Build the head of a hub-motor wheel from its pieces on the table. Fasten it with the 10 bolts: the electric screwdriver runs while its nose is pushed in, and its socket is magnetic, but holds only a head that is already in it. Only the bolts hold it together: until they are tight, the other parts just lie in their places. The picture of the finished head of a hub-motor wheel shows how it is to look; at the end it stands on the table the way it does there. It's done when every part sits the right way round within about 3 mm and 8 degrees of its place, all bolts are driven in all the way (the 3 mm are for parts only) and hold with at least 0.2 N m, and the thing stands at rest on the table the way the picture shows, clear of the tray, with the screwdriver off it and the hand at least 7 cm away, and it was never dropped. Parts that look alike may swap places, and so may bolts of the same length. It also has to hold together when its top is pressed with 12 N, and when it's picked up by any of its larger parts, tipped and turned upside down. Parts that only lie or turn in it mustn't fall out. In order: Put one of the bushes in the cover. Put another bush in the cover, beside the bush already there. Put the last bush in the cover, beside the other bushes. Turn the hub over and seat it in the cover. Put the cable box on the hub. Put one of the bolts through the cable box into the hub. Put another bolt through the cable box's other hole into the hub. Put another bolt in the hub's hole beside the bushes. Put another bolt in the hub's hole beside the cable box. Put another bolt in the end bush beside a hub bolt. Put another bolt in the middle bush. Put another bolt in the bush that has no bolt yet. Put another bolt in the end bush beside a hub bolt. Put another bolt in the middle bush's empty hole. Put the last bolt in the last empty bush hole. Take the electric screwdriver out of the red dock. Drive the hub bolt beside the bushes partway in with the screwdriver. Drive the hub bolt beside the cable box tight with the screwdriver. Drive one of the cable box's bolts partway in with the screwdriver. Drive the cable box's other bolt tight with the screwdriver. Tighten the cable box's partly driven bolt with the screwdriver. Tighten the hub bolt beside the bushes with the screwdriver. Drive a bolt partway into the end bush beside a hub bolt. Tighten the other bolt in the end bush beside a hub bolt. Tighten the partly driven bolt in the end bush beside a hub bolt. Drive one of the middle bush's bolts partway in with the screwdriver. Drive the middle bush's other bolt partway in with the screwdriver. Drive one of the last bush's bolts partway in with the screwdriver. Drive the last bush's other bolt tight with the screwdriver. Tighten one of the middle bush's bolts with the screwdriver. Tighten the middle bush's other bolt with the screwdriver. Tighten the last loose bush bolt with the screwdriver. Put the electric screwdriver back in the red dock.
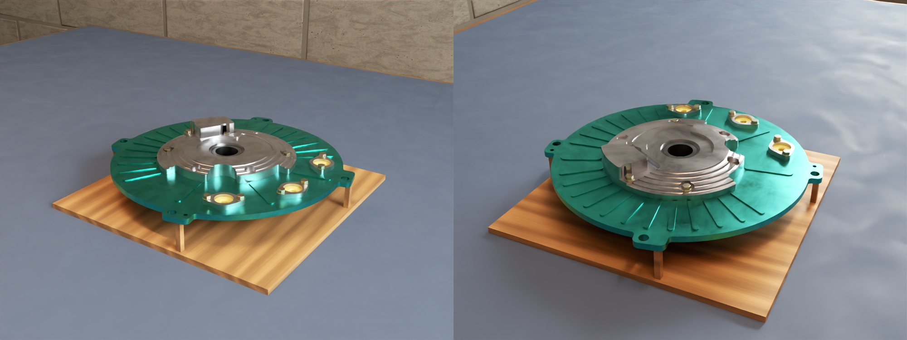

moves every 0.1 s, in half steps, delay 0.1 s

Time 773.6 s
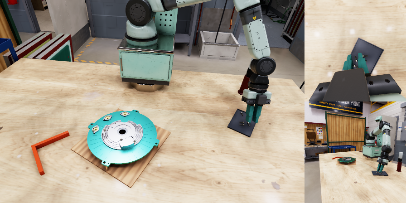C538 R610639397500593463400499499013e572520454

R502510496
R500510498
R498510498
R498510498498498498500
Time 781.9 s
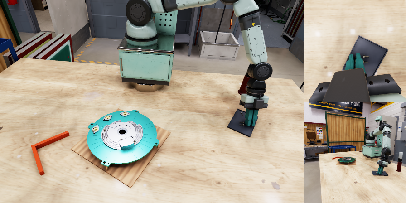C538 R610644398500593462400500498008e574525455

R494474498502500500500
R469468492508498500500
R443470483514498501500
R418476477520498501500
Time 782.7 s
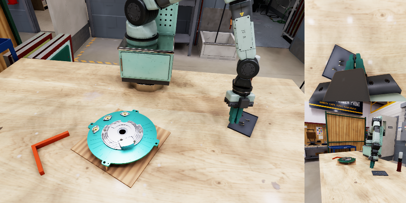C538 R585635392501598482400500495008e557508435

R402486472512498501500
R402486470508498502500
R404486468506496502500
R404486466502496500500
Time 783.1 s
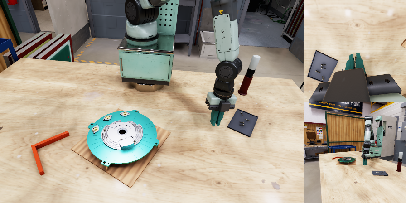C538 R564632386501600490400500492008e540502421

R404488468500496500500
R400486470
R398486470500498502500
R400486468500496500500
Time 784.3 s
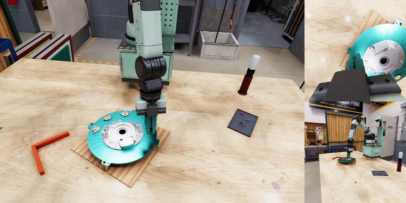C538 R500623366503598480401500484008e492492411

R424492470482498497500
R436496474484498497500
R451502477486498497500
R467514484490498499500
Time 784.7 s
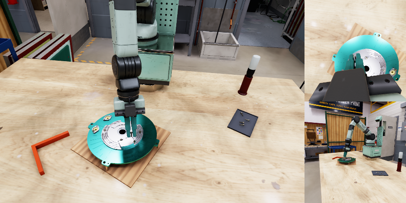C538 R485622360506594467402500482008e480491411

R481522491
R492522496498500500500
R498516500
hold
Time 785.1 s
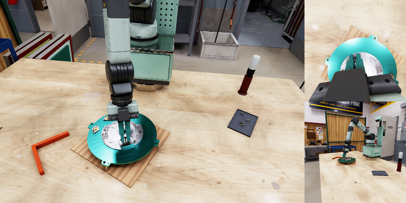C538 R481626358507593464402500481008e477495409

R500502500
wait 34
R502502500
hold
R500504500
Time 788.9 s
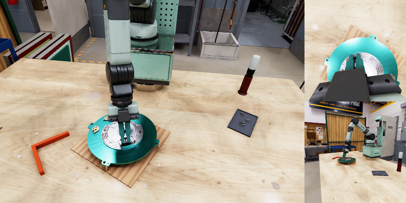C538 R481627358507593464402500481008e478496408

R500506500
R500506500
R500504500
R500504500
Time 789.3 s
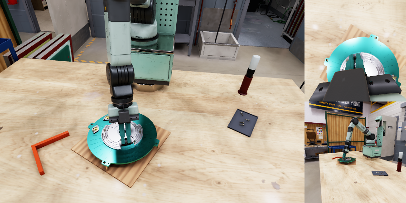C538 R481628358507593464402500481008e478497408

R500504500
R500504500
R500500500
hold
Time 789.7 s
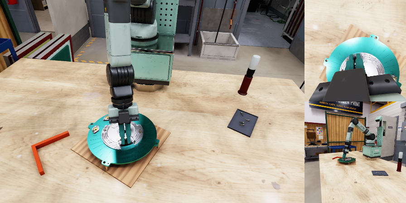C538 R481629358507593464402500481008e478497407

hold
hold
hold
hold
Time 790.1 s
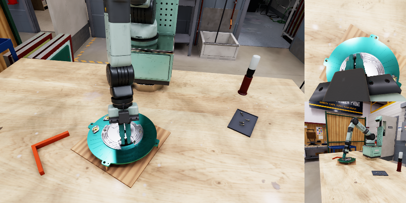C538 R481629358507593464402500481008e478497407

hold
hold
hold
hold
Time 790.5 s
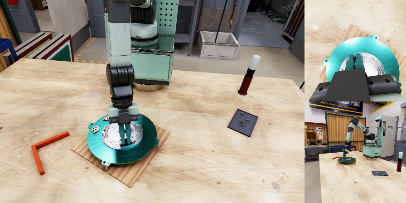C538 R481629358507593464402500481008e478497407

hold
hold
hold
hold
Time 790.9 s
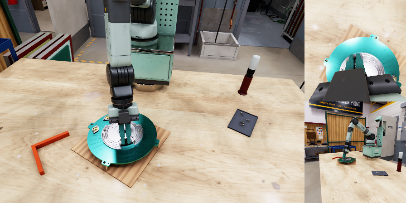C538 R481629358507593464402500481008e478497407

hold
hold
hold
hold
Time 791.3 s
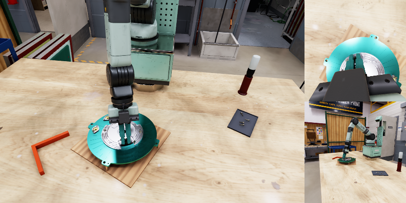C538 R481629358507593464402500481008e478497407

R500500500500500498514
R500500500500500498504
hold
hold
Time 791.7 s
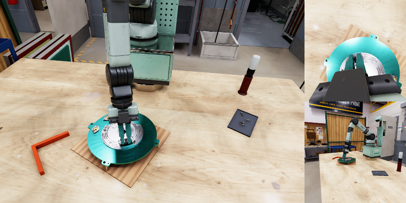C538 R481629358508593464402501481018e477497407

hold
hold
R500500500498500500500
R500498500490500499500
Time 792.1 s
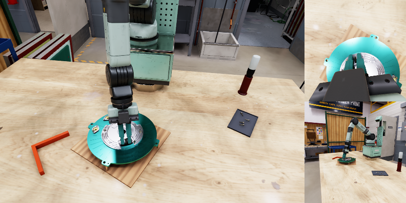C538 R481629358508593464402501481012e477497407

R502496500480500497500
R502494500472500494500
R500494500463500492500
R498496500459500492500
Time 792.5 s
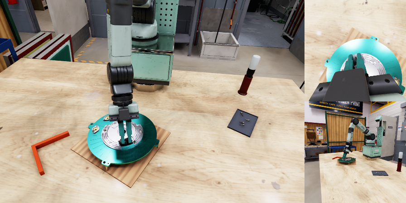C538 R482628358510587452402501481012e481498406

R500498500457500491500
R498498500457500491500
R498496502461500492500
R498498502470500494500
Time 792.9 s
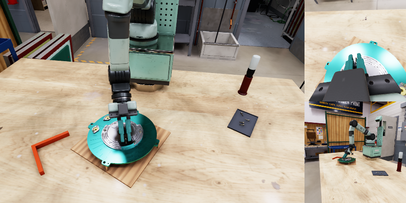C538 R482627358515567428402501481012e480506401

R500498502478500495500
R502498500488500499500
R500500500
hold
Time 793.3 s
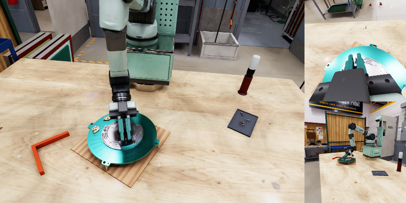C538 R481627358516554417402501481012e476514398

hold
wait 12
R500500500500500500488
hold
hold
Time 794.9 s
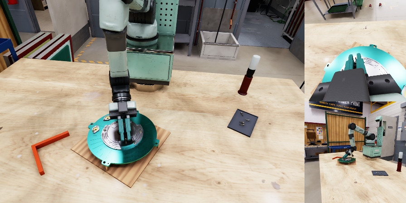C538 R481627358516554417402501481009e476514398

hold
hold
hold
hold
hold
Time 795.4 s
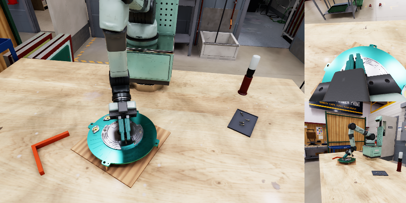C538 R481627358516554417402501481008e476514398

hold
hold
hold
hold
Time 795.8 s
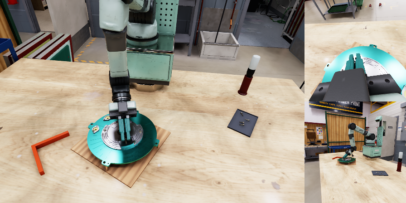C538 R481627358516554417402501481008e476514398

hold
hold
hold
hold
hold
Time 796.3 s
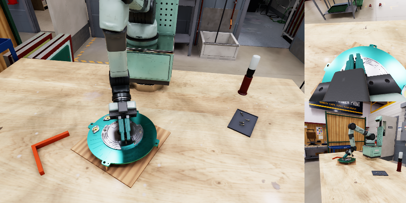C538 R481627358516554417402501481008e476514398

hold
hold
hold
hold
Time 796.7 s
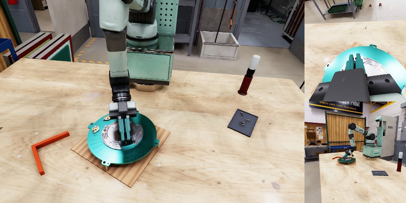C538 R481627358516554417402501481008e476514398

hold
hold
hold
hold
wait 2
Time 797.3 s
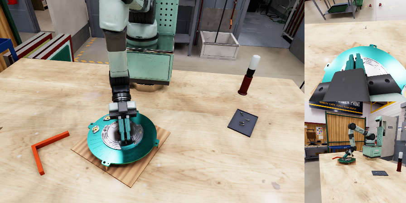C538 R481627358516554417402501481008e476514398

hold
hold
hold
hold
hold
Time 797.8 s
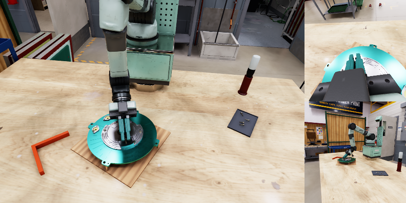C538 R481627358516554417402501481008e476514398

R500494500
R500484500
R494470506506502502500
R485458517520508505500
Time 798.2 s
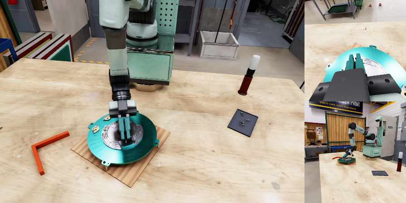C538 R481625358516554418402501481008e476512398

R474456530533514508500
R466468538543518511500
R461482544549520511500
R459496547553522509500
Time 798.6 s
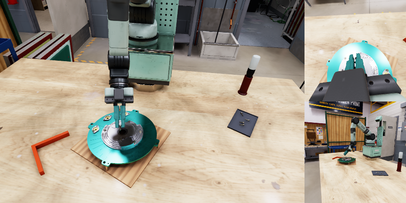C538 R475617365504574433400498491008e481494409

R461506546552522505500
R462506542550524503500
R464504540550524499500
R468502538550524497500
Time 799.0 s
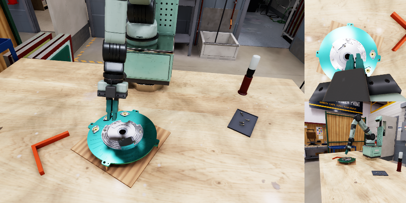C538 R467617375493594466400495507008e482484418

R470500536550522495500
R470500534550522491500
R472504532547522487500
R476518528541520486500
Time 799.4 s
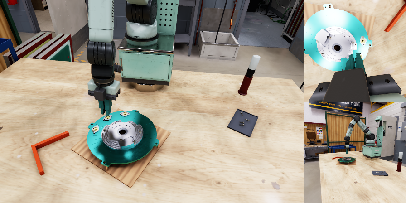C538 R460617383496600503403495523008e471485420

R479530523535516486500
R483538519533514486500
R487542515527512488500
R491540511520508493500
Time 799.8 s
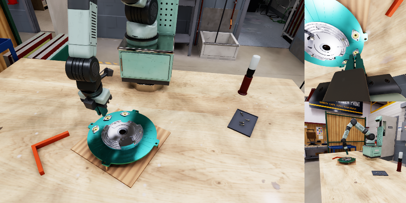C538 R456623388508595529406498533008e460496414

R492532506510506495500
R496524502
R498514500
R500506500500500500500
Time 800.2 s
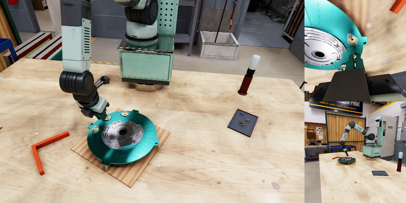C538 R455630389513593535407499537008e456504409

hold
hold
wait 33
R500504500
hold
